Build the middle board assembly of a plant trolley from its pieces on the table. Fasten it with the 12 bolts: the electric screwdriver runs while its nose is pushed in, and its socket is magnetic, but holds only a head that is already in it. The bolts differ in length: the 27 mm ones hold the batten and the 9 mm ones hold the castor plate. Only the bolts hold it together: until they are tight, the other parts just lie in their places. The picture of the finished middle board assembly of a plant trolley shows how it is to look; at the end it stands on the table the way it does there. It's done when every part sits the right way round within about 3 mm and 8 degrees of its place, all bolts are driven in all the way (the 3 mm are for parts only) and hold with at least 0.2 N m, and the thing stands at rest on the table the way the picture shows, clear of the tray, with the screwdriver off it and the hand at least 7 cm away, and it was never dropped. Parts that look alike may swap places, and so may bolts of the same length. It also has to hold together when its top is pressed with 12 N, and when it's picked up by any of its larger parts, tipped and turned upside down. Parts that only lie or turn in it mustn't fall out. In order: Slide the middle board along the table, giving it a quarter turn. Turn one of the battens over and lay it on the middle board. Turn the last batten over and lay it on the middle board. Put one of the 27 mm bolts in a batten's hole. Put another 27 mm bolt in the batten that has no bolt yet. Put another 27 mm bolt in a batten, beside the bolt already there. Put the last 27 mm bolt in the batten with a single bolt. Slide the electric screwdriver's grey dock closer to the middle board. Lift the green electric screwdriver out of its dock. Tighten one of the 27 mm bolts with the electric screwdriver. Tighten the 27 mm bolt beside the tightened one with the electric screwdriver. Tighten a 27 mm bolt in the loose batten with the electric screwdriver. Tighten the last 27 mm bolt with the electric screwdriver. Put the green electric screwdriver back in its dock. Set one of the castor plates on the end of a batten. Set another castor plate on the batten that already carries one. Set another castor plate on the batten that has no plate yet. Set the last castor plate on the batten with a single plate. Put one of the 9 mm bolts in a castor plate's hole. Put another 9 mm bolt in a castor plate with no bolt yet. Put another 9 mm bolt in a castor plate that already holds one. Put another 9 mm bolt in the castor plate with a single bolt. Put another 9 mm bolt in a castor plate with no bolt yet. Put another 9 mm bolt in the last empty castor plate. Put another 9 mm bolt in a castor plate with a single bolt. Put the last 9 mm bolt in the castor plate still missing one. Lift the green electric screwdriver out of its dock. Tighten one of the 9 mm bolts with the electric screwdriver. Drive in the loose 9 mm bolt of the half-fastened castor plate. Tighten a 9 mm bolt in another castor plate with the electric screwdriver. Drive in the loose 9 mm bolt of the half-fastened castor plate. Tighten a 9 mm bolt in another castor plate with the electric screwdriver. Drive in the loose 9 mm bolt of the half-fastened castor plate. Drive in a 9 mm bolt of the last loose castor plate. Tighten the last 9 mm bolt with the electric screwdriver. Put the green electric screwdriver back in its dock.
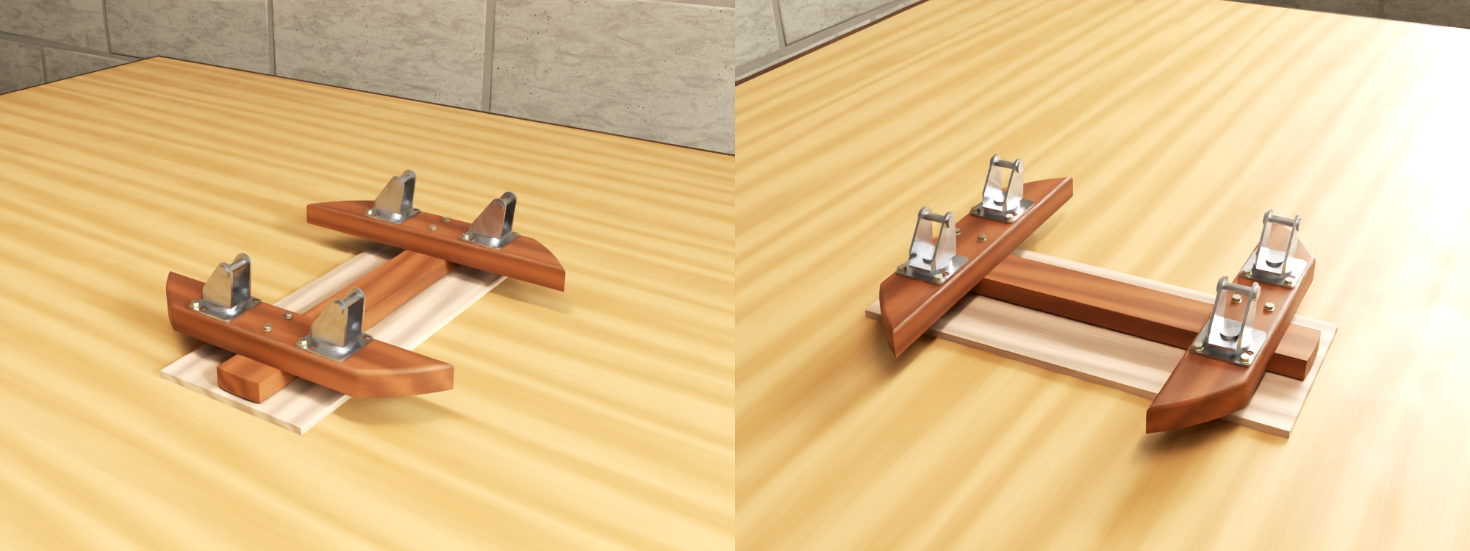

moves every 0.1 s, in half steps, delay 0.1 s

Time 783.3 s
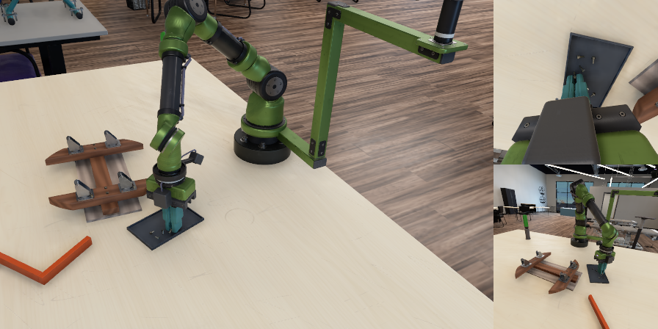C532 R464666444500600500408500539006e468561506

R481458507498518496500
R465454512497536495500
R450456517495552493500
R441456525495564490500
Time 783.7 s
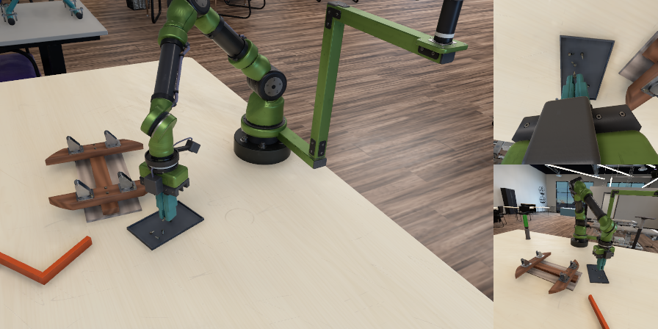C532 R460658446502600498415503553006e470558511

R438454531494572489500
R441452536494574489500e506480548
R447448542492574491500
R457444542491576489500
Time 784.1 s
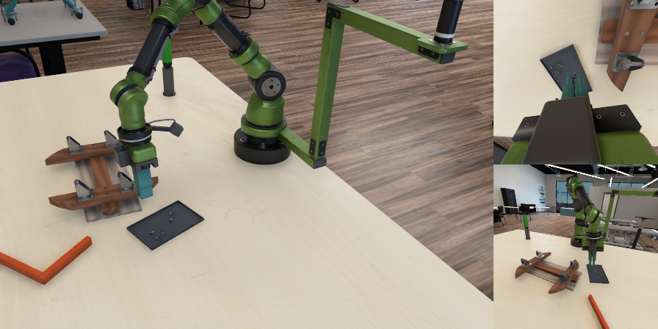C532 R446648452507599491453511588006e471554520

R466444545488576487500
R474444544485574487500
R483444541481572486500
R494450537478570483500
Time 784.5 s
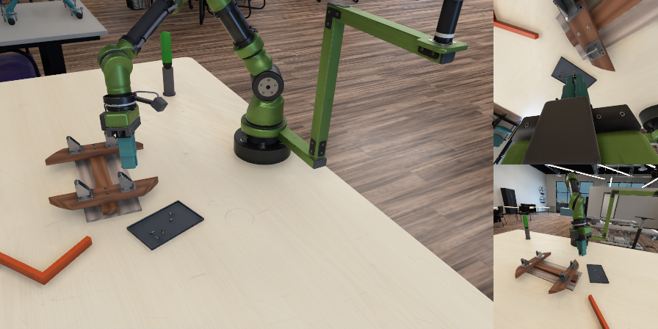C532 R439635462507597477510522597006e479546530

R502460534472566481500
R510474525463562478500
R517488517456558477500
R519508506455548479500e527492529
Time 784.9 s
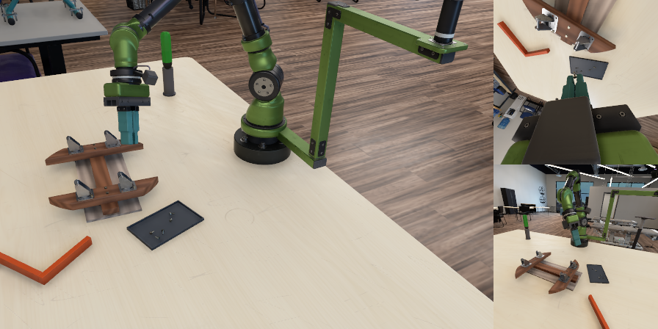C532 R439626469503588453559536572006e492540537

R517524499452540482500
R510530498449538479500e470512540
R500536500446540477500e446524540
R490538505446540474500e423538542
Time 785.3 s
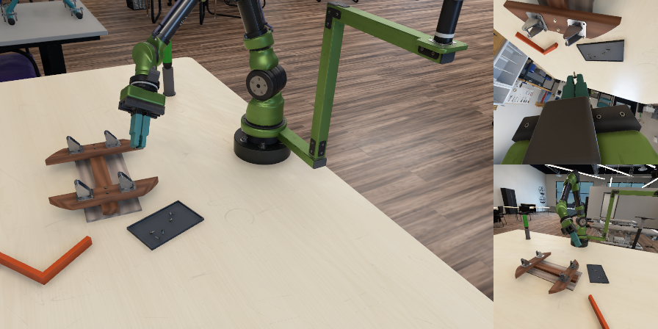C532 R442630470495566425584543533006e493540544

R481538513449538471500e413550538
R477536517453534472500e415556529
R478534518462528474500e423558520
R481534515470520479500e436554513
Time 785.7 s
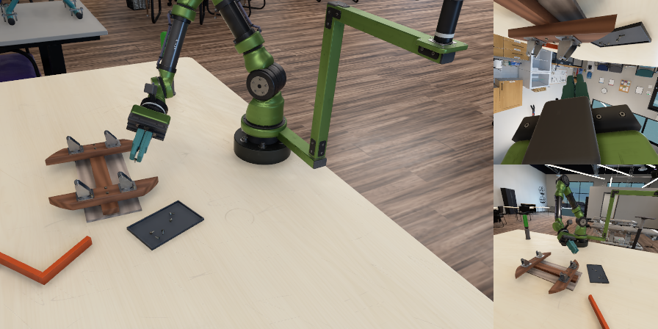C532 R439639473482536408596529493006e475551553

R486536509479512484500
R490534502488506489500
R494528498494504495500
R497522495
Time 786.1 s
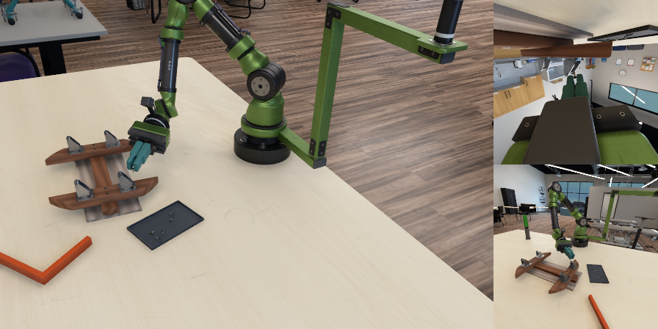C532 R436647475476523406597514479006e463562556

R497514495
R497508497
hold
hold
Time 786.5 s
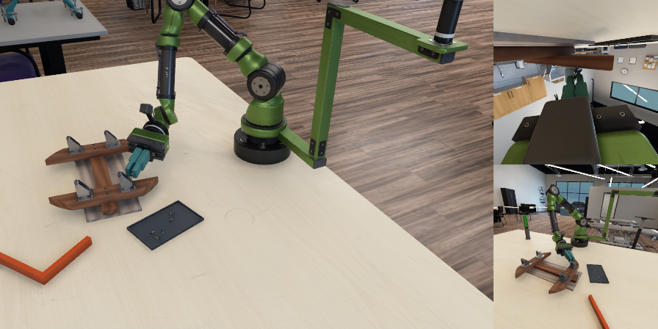C532 R435650474475522406597513478006e460566557

hold
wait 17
R500502497
R500504497498498499500
R500504497
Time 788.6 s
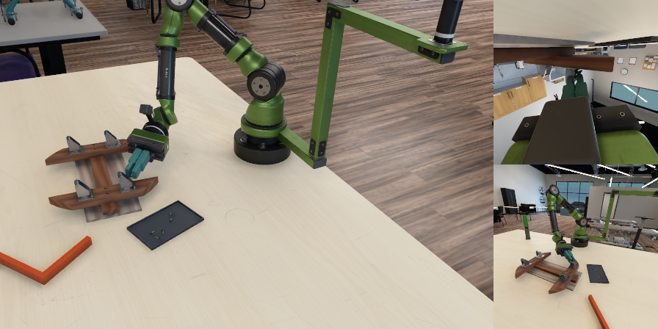C532 R435651474476522406597513478006e459566556

R500504497
R501504498501500498500
R501504498
hold
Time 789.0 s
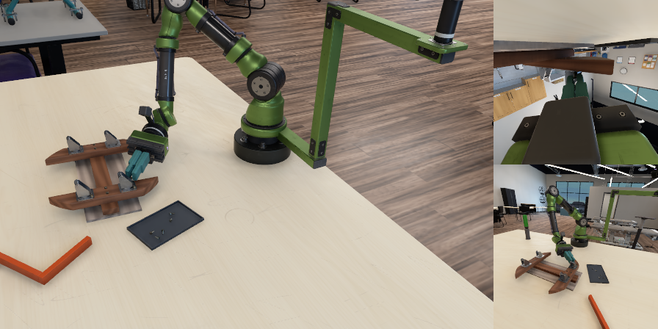C532 R435652473477522405597512479006e459567556

R501502498
R503502500
hold
R503502500
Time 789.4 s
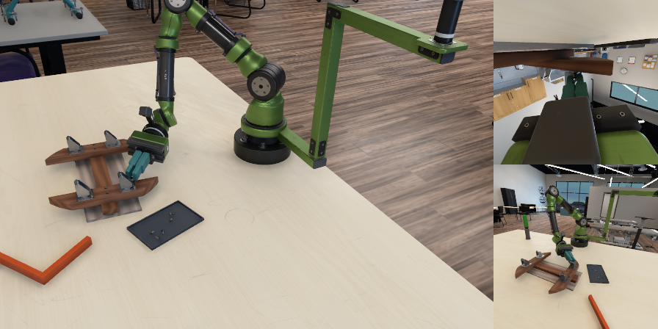C532 R435652473476522405597512479006e458567556

R504502498
R504502501
R504502501
R503502497
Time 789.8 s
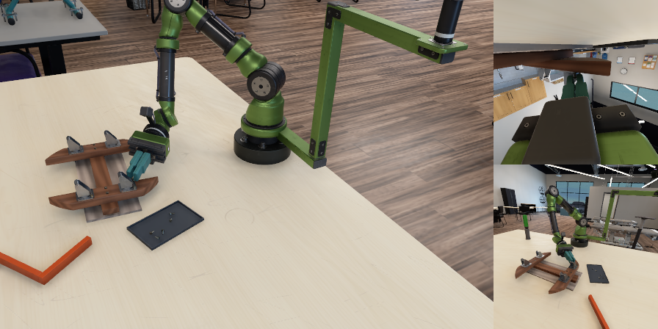C532 R436652473476522405597512479006e458567556

R503502497
hold
R501502498500500497500
R500502500498500493500
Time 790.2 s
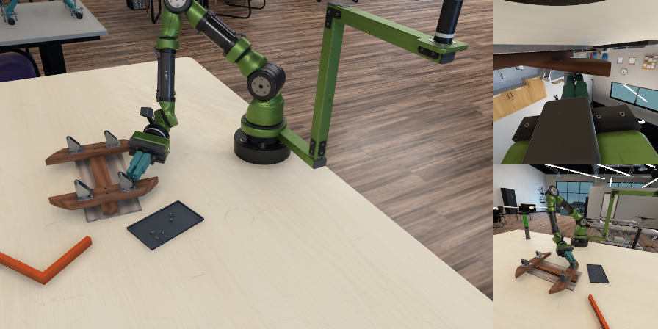C532 R436652473476522405597512478006e458568556

R497500500497498492500
R496500499498498490500
R496500499498500490500
hold
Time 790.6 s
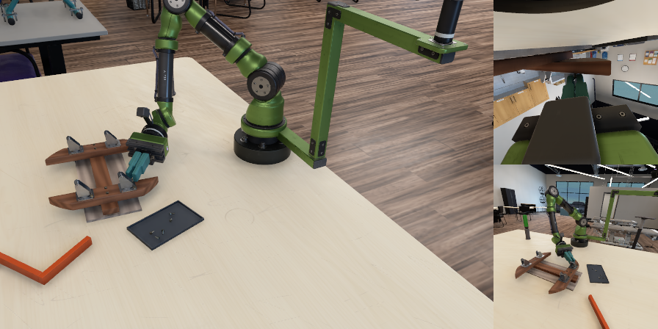C532 R435652473478522405598505479006e458568556

hold
hold
hold
hold
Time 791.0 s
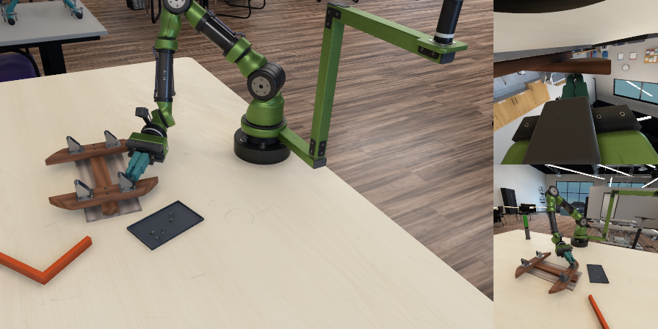C532 R435652473479522405598504479006e458568556

hold
hold
R498500499500500500514
R498500499500500500507
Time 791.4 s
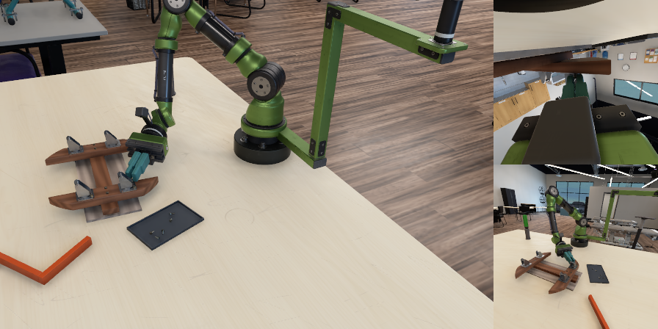C532 R435652473479522405598504479006e458568556

hold
hold
hold
hold
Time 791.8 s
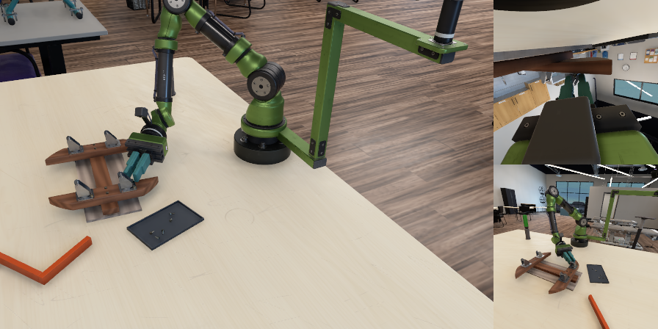C532 R435652473479522405598504479013e458568556

hold
hold
hold
hold
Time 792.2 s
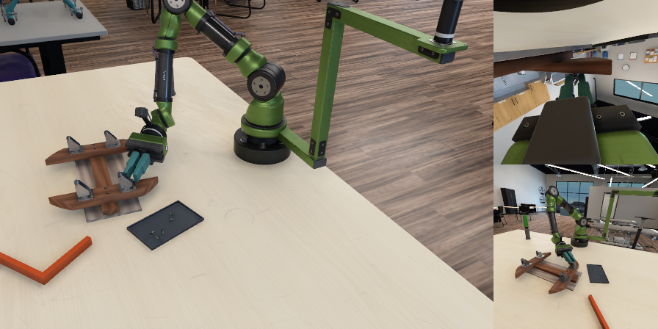C532 R435652473479522405598504479013e458568556

hold
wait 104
R502498504
R503496508
R505486512
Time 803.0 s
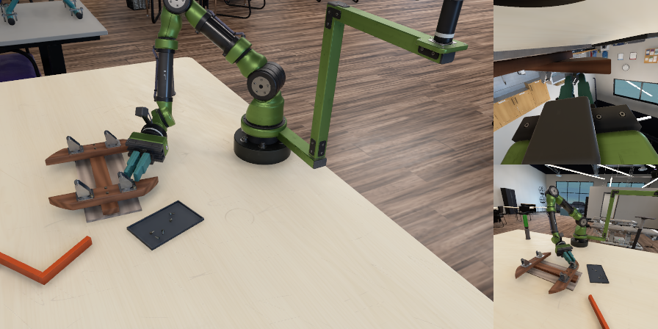C532 R435652474479522405598504479013e458568556

R507470517503500500500
R511462509511498496500
R514466493522494490500
R524482476536490484500
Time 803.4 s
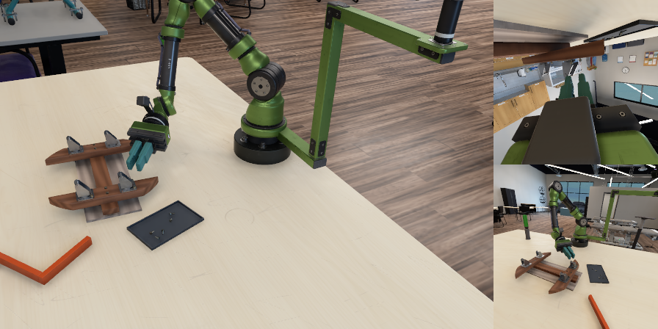C532 R437646476480528406598503480013e465560555

R536502459551488478500
R537514455560490478500
R534516461557494484500e566462419
R530514465552496487500e555476423
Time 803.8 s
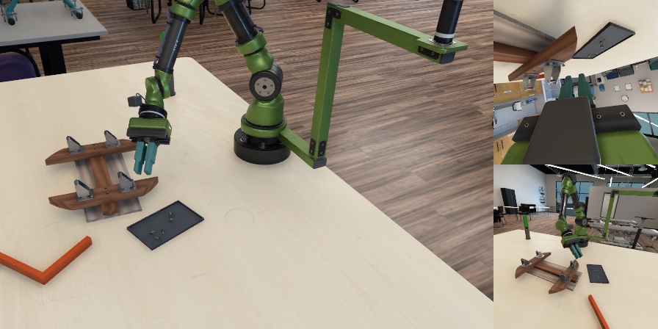C532 R444646468494564423599495487013e480545538

R532514467550496488500e546486429
R533514468549496493500
R535512469549496495500
R536512471549498495500
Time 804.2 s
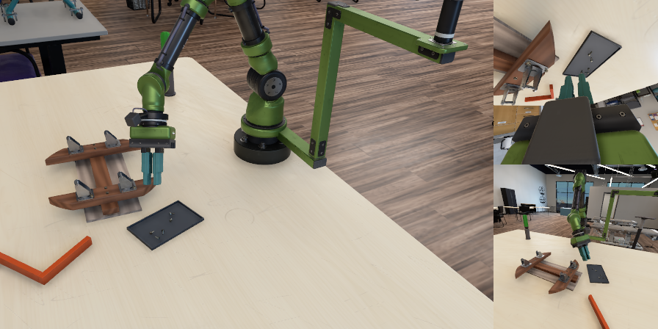C532 R451649460501588452599493489013e491542523

R542518470555498498500
R543522469561498503500
R532524475550498507500
R519528487529498507500
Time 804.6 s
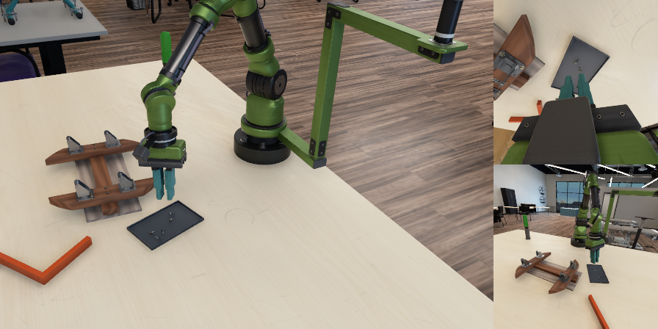C532 R460653453502600491599497489013e496545507

R510522495513500503500
hold
hold
R500500500
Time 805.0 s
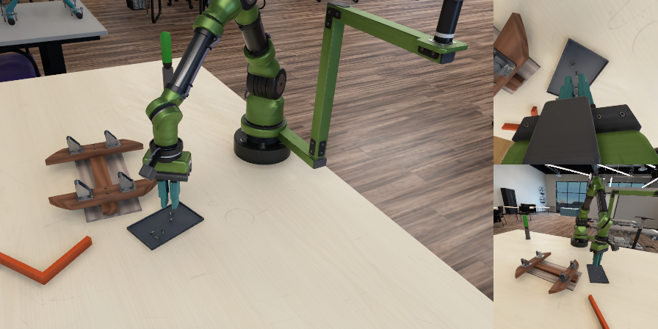C532 R461656452499600500599501489013e497548499

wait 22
R498502499
R498506496
R499516492500498500500
R500526484
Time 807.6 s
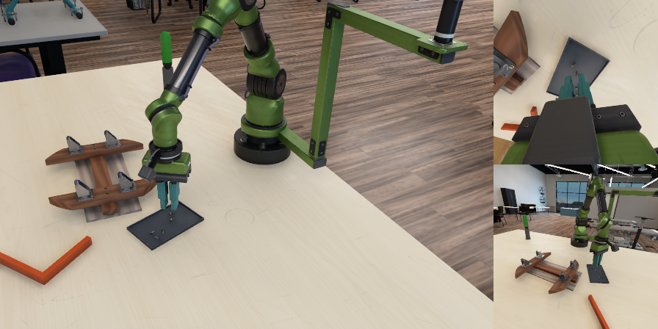C532 R461657452499600500599501489013e497548499

R502532480500498500500
R500532482
R499526486500498500500
R498520493
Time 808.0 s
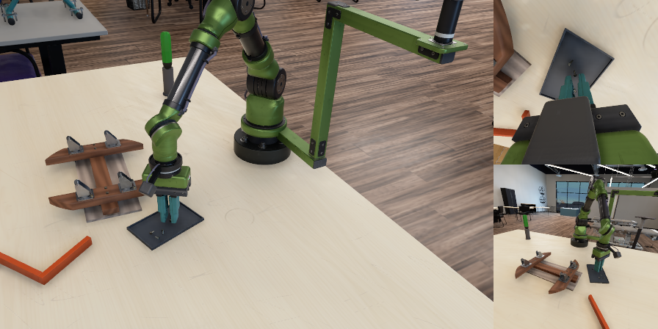C532 R461664448500600500600500490013e495552494

R500514497
R500508500
R500504500
R500502500
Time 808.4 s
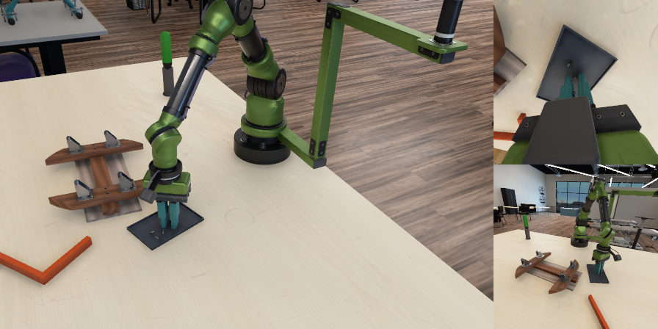C532 R461667447500600500600500491013e494554492

R500502500500500500487
hold
hold
hold
hold
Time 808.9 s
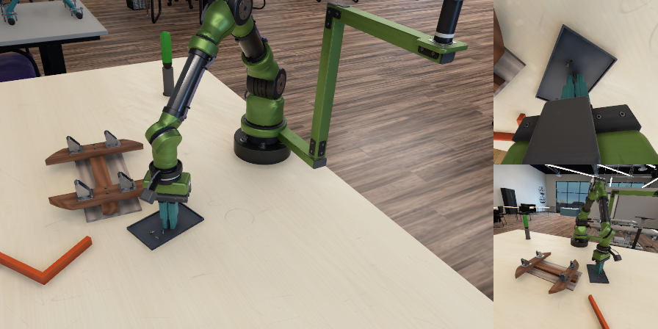C532 R461667447500600500600500491006e493554491

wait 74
R499498502
R499490502
R497476500497502497500
R491460498490504494500
R479446497480508490500
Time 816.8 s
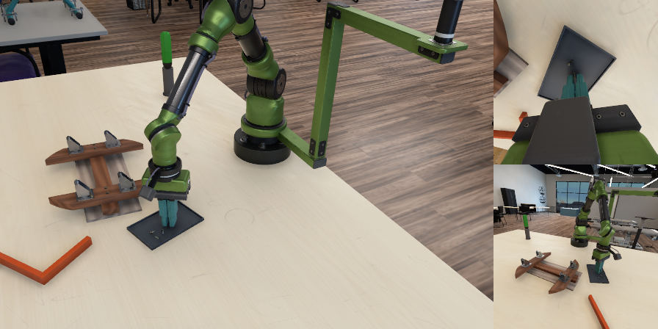C532 R461664447500600499600500490006e494553493

R463436502468514488500
R448432508458518490500
R440432514450522496500
R433432518445520508500
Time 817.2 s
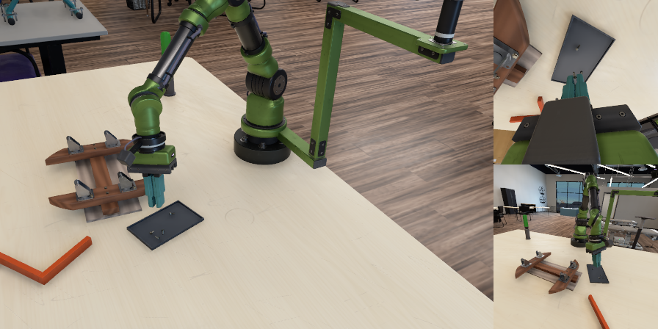C532 R453651448507597476598489482006e491547506

R431436521446514519500
R432448523449510527500
R436474518456504528500
R443494514465500528500
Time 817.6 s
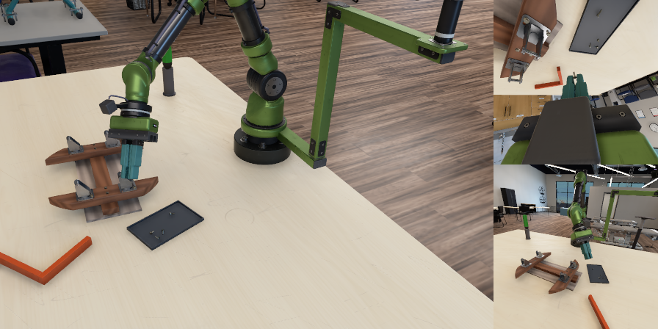C532 R438638453491580440596492475006e491542523

R445502511468498528500
R449508516469504526500
R452512521467512522500
R454514528466516521500
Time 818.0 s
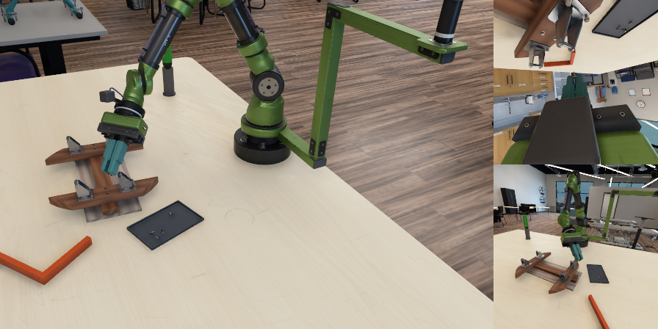C532 R427638456477560423597505474006e481545531

R454518531467516522500
R457522531467518519500
R465526528473518516500
R473528519479512511500
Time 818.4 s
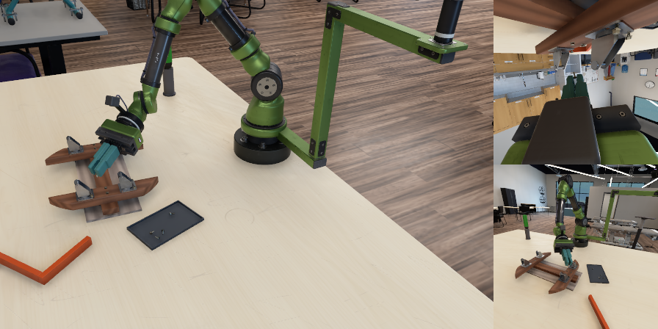C532 R417642462460534415591510460006e468554535

R482528508488506508500
R490526499
R495522496
R497514497
